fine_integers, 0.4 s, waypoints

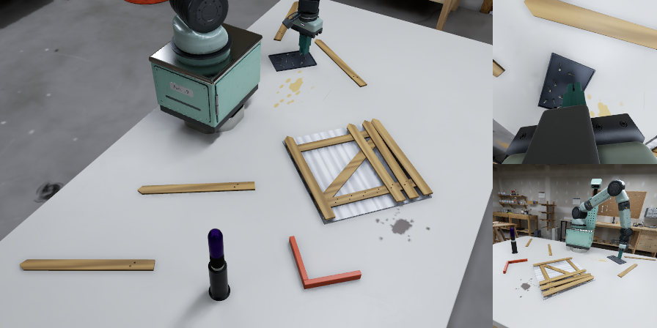R 114 394 50, 0 0 -100, 98 -18 0, 2. Camera 681 -920 958, -36 59 -72, 85 52 0
11435,39422,5026,-24166,-20045,-26,161

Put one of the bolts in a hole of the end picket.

20581,33173,7240,-28355,-13331,14,0
